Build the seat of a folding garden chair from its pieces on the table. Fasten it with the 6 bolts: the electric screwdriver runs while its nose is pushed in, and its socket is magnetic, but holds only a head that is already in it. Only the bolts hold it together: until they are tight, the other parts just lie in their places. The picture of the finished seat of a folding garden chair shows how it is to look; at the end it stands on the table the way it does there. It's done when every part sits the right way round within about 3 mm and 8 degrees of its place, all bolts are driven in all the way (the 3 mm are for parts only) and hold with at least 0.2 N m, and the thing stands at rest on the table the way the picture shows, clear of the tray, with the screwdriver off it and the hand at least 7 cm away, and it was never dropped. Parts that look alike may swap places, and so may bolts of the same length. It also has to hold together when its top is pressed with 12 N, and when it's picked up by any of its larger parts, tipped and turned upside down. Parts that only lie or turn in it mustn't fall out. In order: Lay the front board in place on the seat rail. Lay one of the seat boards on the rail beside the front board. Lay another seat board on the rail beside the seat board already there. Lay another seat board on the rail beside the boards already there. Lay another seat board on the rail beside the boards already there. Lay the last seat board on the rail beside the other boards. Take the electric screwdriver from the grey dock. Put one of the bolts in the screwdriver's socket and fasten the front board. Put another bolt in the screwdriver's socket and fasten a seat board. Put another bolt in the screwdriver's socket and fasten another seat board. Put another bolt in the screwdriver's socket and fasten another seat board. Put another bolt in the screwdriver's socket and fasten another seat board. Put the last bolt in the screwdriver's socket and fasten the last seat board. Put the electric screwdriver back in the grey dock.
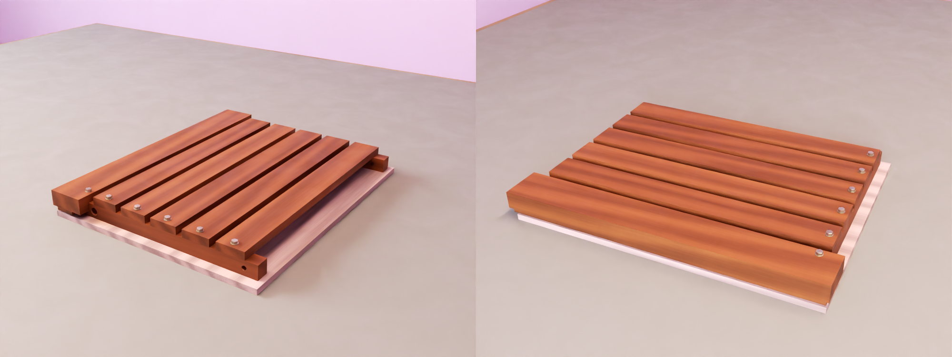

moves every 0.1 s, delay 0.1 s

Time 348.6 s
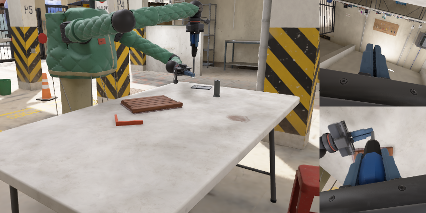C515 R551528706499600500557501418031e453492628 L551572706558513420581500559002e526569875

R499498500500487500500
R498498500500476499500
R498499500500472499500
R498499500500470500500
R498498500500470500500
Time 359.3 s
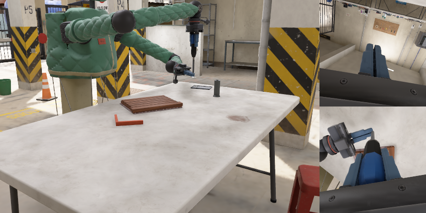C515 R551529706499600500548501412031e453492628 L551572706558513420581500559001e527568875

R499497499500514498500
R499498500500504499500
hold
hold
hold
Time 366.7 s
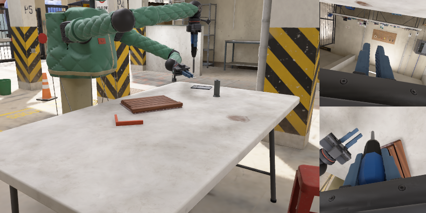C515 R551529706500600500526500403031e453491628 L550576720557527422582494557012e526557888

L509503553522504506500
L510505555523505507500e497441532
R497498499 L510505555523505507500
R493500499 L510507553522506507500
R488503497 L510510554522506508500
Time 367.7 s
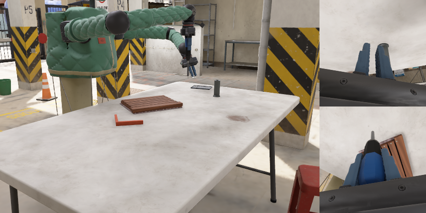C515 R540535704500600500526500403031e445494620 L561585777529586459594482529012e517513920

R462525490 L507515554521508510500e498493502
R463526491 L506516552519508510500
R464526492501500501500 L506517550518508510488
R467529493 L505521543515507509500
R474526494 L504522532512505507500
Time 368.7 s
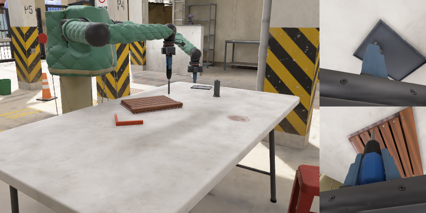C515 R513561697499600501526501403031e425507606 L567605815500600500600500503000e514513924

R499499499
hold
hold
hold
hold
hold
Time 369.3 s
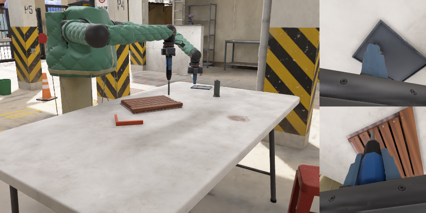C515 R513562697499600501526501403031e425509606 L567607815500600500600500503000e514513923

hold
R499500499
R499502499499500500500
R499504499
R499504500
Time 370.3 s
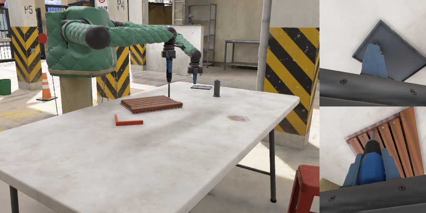C515 R513566697499600501526501403031e425510606 L567607815501600500600499503000e514513923

R498503500
R498502500
hold
R498503499
R498503498
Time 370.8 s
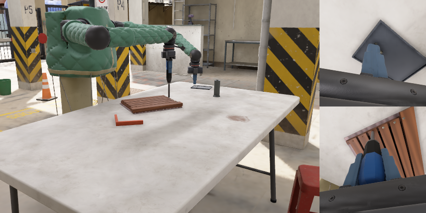C515 R513566697499600500526500403031e425511606 L567607815500600500600500503000e514513923

hold
R499502499
R499503500
hold
hold
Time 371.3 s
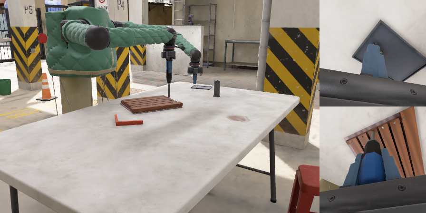C515 R513567697499600500526501403031e425511606 L567607815500600500600500503000e514513923

hold
hold
hold
Re502545505
hold
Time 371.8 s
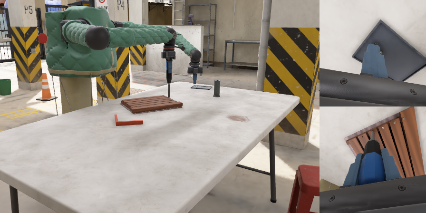C515 R513566697499600500526501403031e425511606 L567607815500600500600500503000e514513923

R498505499
hold
R498502500
R498502500 L499500500
R498503500 L499502500
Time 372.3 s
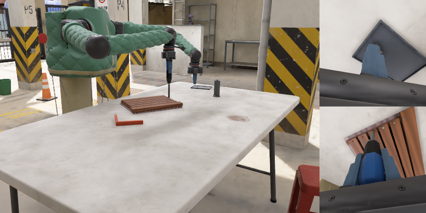C515 R513567697499600501526501403031e425522607 L567607814501600500600499503000e514513923

L498503500
L499503500
R499503500 L499503500
L499503500
R498503500 L499503500
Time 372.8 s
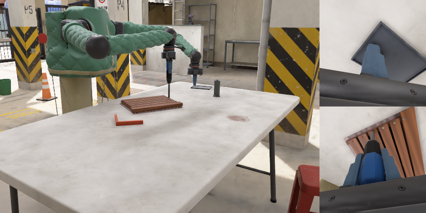C515 R514567697499600500526501403031e425522607 L567609815500600500600500503000e515514923

L499503500
R498503499 L499503500
L499502500
L499498500
R499503500
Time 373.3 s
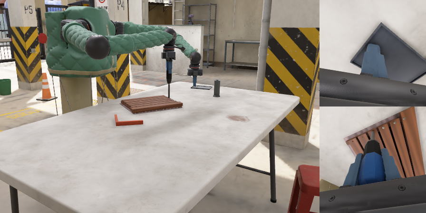C515 R513567697499600501526501403031e425522607 L567611815501600500600499503000e515514923

hold
R498503500
hold
hold
hold
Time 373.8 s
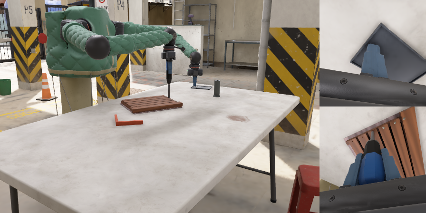C515 R513568697499600500526501403031e425522607 L567611815500600500600500503000e515514923

L502499504
R499503500 L506499509
L508499511
R498503500 L508500510
L507500510
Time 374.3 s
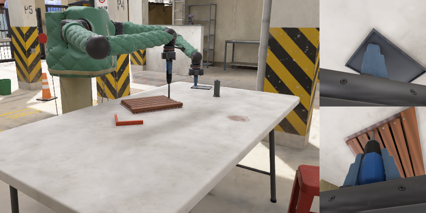C515 R514568697499600500526501403031e425522607 L569611818500600500600500504000e514514924

R498504499 L507499510
L505499507
hold
L499497499
L498495497500500500517
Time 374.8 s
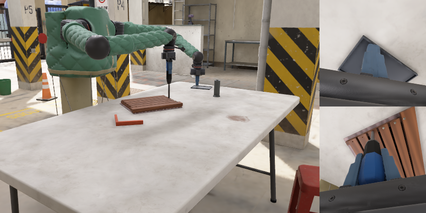C515 R513568697499600501526501403031e425522607 L572611822500600500600500504000e512514925

L497493491
L496492486
L497494488
hold
hold
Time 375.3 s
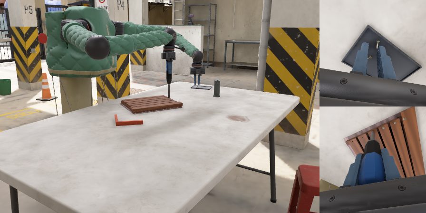C515 R513568697499600501526501403031e425522607 L571609817500600500600500504017e514514924

hold
hold
hold
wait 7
L499498499501500499496
L501499499501497499500
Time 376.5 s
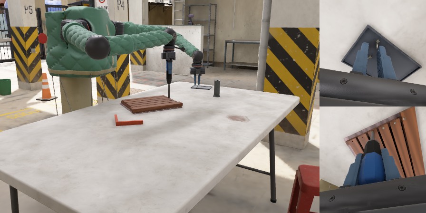C515 R513568697499600501526501403031e425522607 L571609818500600500600500504017e514514923

L503501498500494500500
L504501498500492500507
L504501498500491499500
L503501498500494499500
L500502499e506500492
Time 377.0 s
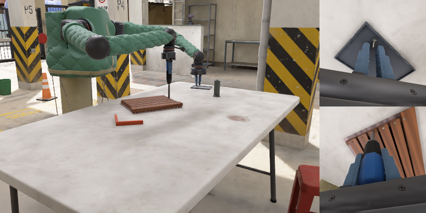C515 R513568697499600501526501403031e425522607 L574610817501600501599499516013e515515922

L499503500
L499504500
L499504500
L499502499
L499502499
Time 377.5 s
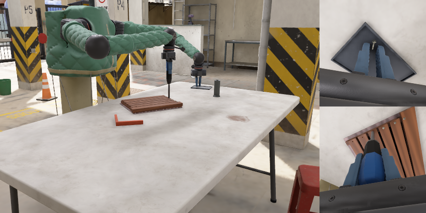C515 R513568697499600501526501403031e424522607 L574612817501600501599499516013e516515921

L499502499
L499498500
hold
hold
L499498499
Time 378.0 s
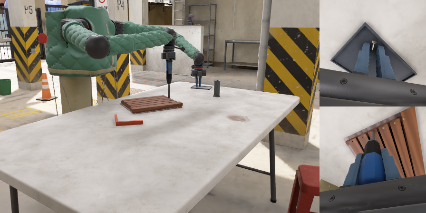C515 R513568697499600501526501403031e425522607 L574613817501600501599499516013e516515921

hold
hold
L499498500500500500487
hold
L499499500
L499499499
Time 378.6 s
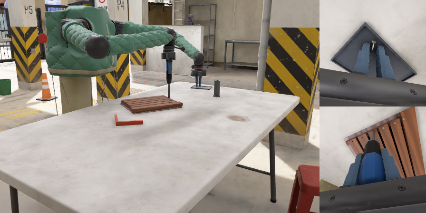C515 R513568697499600501526501403031e424522607 L574613817501600501599499516005e516515921

hold
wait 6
L499498500
L499495500
L499489499
L498481496500501499500
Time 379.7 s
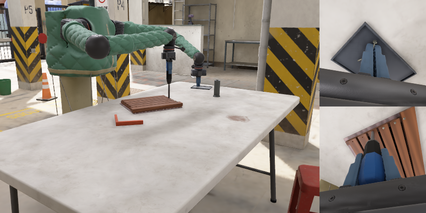C515 R513568697499600501526501403031e424522607 L574612817501600501599499516002e516515921

L496476493500504499500
L491475487498508498500
L486476481497512497500
L481480474496517495500
L477486468496522493500e507498492
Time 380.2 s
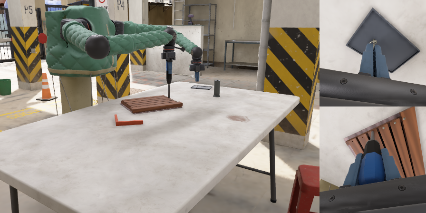C515 R513568697499600501526501403031e424522607 L570600810505600497600495502002e515513923

L475490465496524492500
L475491465496523492500
L475491465496523491500
L475492465496523490500e510501487
L476492465497523490500
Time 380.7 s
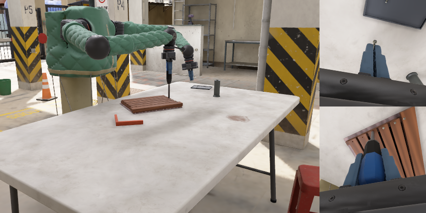C515 R513568697499600501526501403031e425522607 L557596792517597486590479462002e518512919

L475493465498522490500
L475494465499522489500
L475493465499523488500
L475494465499522488500e515501477
L475495466499521488500
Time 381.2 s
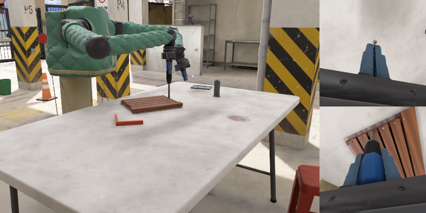C515 R513568697499600501526501403031e425522607 L545593774528592474561462431002e523513912

L474495464500522487500
L475497465501521486500
L476497464501521485500e518504466
L476498464502520485500
L476498465502519485500
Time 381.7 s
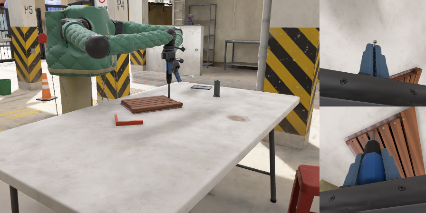C515 R513568697499600501526501403031e425521607 L532592756538585462519453414002e532514898

L475498466503519484500
L475498466503519484500
L475498465504519483500e516502454
L475500465504518483500
L474499464504518482500
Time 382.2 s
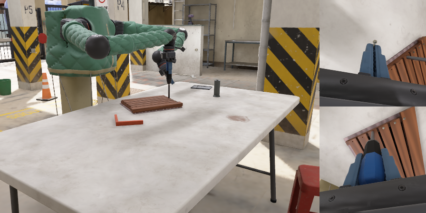C515 R513568697499600501526501403031e425521607 L520592737546575453475460412002e540517877

R499503500 L474501465505517482500e512502446
L473501465505516482500
L474502465505515482500
L475503466506515482500
L478507471505513483500e502499445
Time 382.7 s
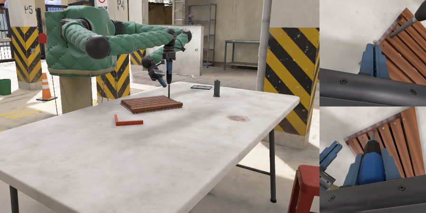C515 R513568697499600501526501403031e425521607 L507593719554563444440482422002e546518848

L482511478504510486500
L487515486503507491500
L493517493502504495500
L497514498
L500510501
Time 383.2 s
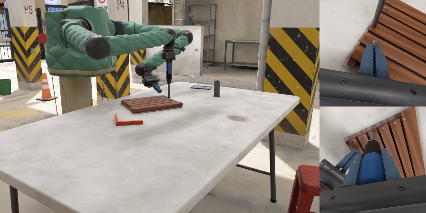C515 R513568696499600501526501403031e425522607 L500601710557557440428499431002e546520828

L500506501500500500500
L500501501
hold
hold
hold
hold
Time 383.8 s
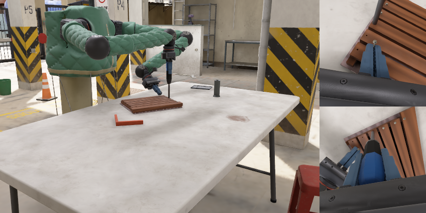C515 R513568696499600501526501403031e425522607 L500603710557557440428500431002e546522827

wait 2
L499500501
L499502502
R499502501 L500504502
R499498501 L500504502
R499493501 L499502502
R500487501 L499501502
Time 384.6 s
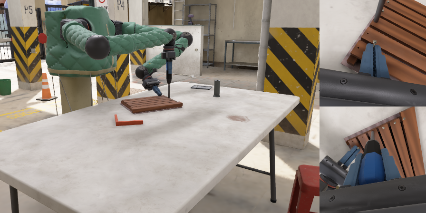C515 R513567696499600501526501403031e425521607 L500605710557556440428499431002e546523827

R501480501
R507471499
R516466496 L499500502
R525463494 L502496500500499499500
R530463492 L507489496499497497500
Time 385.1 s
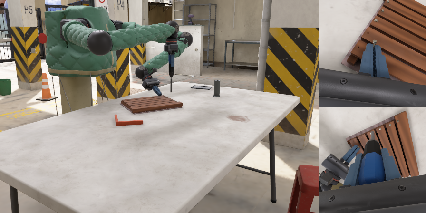C515 R518555695499600500526501403031e427516608 L500605710557556440428500431002e546523827

R530464492 L516480490496494494500
R528466493 L527475483493490490500
R522472495 L537474478491486486500e498502479
R513482497 L541476476489484484500
R506490498 L542479476488484483500
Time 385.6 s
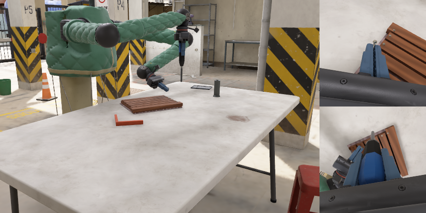C515 R533539691499600500525501403031e436508613 L514595702575540446441503420002e545522821

R501495500 L539483476489486484500e494510472
L533485479491489488500
L525486486494493492500
L516488493497497496500
L509491498499499498500
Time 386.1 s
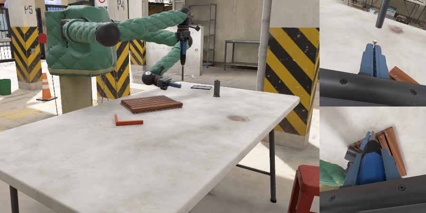C515 R534538690499600500526501403031e437506613 L532587691590515459458501409002e543525810

L504495500
hold
hold
hold
hold
hold
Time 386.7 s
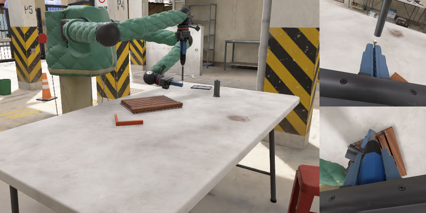C515 R534538690499600500526501403031e437506613 L533586690590514459459501409002e543524810

hold
L499498501
L499494500499500500500
L499491499
L499492500
L499494501
L500495501
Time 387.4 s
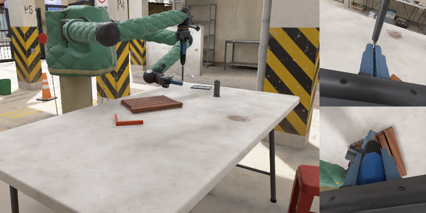C515 R533538690499600500526501403031e437506613 L533583690590514459459500409002e544523810

L501497501
L501498502499500499500
L500498503
hold
L498497501
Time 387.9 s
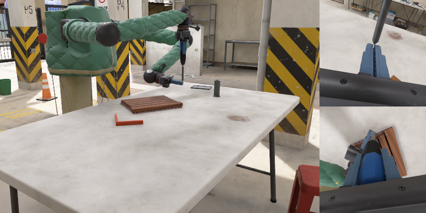C515 R534538690499600501526501403031e437506613 L534583690590513459459500409002e544523810

hold
R500498501 L499498500
L500498500
L500498501
hold
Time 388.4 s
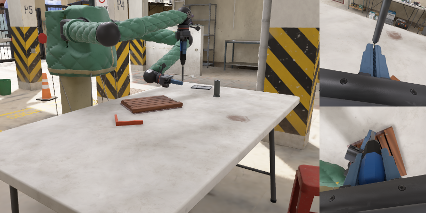C515 R534538690499600500526500403031e437506613 L533583690590513459459500409002e544523810

hold
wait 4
R499498502500492500500
R499498502500478500500
R499498502500468500500
R499498501500465500500 L500498501
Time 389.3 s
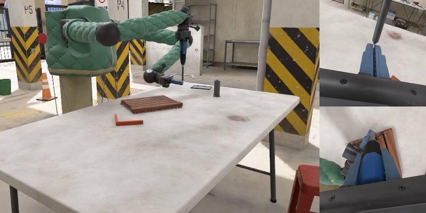C515 R534538690499600500539500408031e437506613 L533583690590513459459500409002e544523810

R499497501500465500500
R499497501500464501500
R499496501500464501500
R499496501500465501500
R498496502499465500500
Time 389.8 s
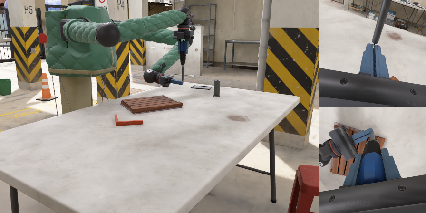C515 R533538690499600499587501451031e436507613 L534583690590512459459500409002e544523810

R499496502499464500500e504499503
R499496502499464501500
R499496501499465501500
R499498501499473501500
R500496501500486500500
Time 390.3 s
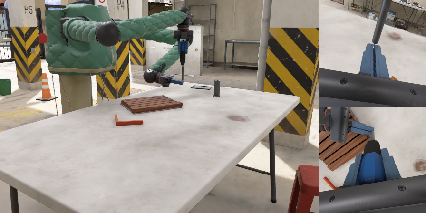C515 R533538689500600498599500514031e436506613 L533583690590512459459500409001e543522810

hold
hold
hold
hold
R499496501
hold
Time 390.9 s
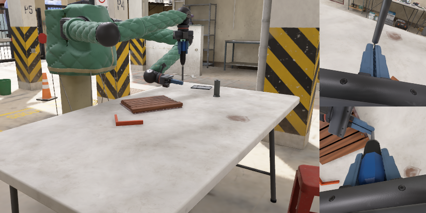C515 R533538689500600498597500526031e436506613 L534582690590512459459500409002e543522810

hold
hold
hold
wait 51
L499499502500500500515
L499499501500500500510
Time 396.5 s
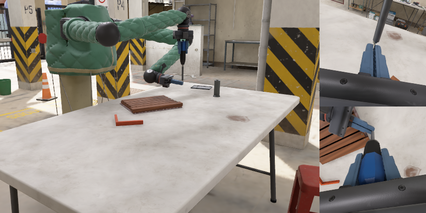C515 R533538689500600498597500526031e436506613 L534583690590513459459500409002e543522810

hold
hold
L499499502
L497500503
L495502505
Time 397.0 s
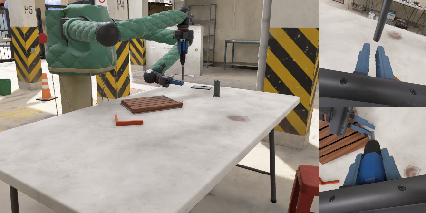C515 R533538689500600498597500526031e436506613 L533583690590513459459500409012e543522810

L492504508499500502500
L494505515498499505506
R499498502 L498503522497498508500
R496499504 L504501532496498513500
R492501506 L511501541494497517500e505503554
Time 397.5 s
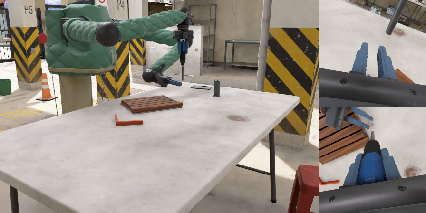C515 R533538689500600498597500526031e436506613 L531586697589520460461493408018e544525815

R487504510 L516500548493495520500
R481508513 L518500551492494522500
R475513516 L519500552493493523500e497498571
R472516517500500501500 L518500550494492522500
R471518518 L517500549494491522500
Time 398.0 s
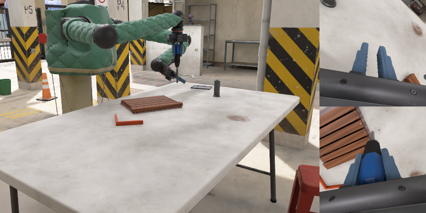C515 R524543695500600498597500526031e433509611 L540586723580548464477469408018e545525849

R471521518 L517501550494490522500e488493562
R472523516 L517502551495489522500
R476522514 L518503551496488522500
R483520511 L518505551497487521500
R490516507 L517505549497487520500e482490545
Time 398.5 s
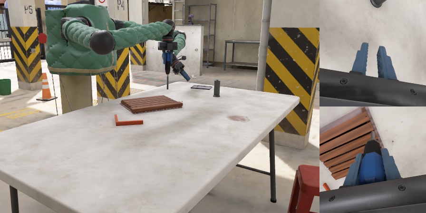C515 R511556703500600498597501526031e430516610 L549587749562573473511457410018e537521882

R495512503 L517506549498487520500
R497507501 L517506550499486520500
R498503500 L517507551500485520500
R499499499 L518506550501484519500
L517508549502484519500
